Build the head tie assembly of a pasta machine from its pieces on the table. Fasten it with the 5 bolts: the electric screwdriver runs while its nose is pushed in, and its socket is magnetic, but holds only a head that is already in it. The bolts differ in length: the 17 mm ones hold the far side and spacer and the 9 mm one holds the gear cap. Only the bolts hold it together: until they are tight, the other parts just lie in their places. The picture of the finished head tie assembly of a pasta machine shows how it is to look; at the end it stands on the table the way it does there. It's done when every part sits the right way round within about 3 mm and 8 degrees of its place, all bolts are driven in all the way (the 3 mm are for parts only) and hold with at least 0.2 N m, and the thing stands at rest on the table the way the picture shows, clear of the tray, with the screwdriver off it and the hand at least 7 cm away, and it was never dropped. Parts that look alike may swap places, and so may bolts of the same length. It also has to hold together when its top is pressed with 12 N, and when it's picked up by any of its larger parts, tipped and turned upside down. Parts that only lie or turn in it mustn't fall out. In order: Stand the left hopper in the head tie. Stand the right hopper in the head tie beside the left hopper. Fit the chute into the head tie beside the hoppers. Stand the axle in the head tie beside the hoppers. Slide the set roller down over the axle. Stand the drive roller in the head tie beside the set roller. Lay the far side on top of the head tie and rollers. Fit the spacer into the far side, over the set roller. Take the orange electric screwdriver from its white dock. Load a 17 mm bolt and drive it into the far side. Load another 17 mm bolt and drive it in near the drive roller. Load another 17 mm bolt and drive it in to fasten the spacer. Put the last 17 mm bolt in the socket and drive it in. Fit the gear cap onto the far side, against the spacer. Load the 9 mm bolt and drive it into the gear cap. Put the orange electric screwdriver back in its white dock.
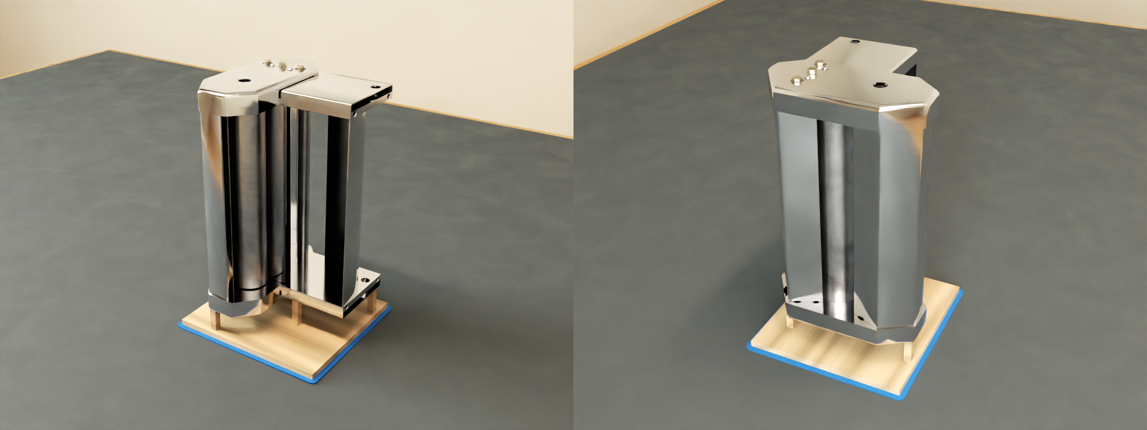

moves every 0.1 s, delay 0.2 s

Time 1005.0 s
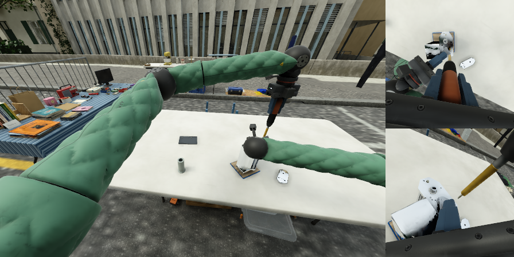C534 R589612380553550569578439484000e673575288 L594568381500600501599500512030e468530368

hold
hold
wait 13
R501507500
hold
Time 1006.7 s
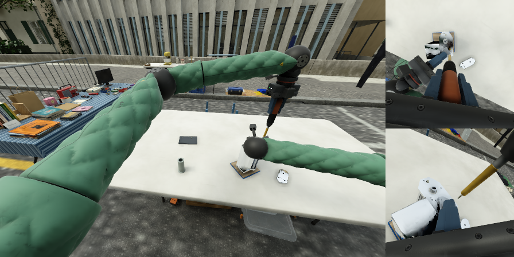C534 R589612380553550569578439484000e673575288 L594568381500600501599500512030e468530368

hold
hold
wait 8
R502508501
hold
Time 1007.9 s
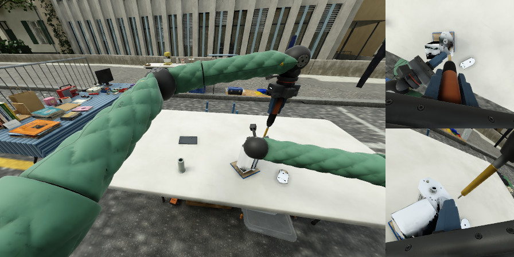C534 R589612380553550569578440484000e673575288 L594568381500600501599500512030e468530368

hold
hold
hold
hold
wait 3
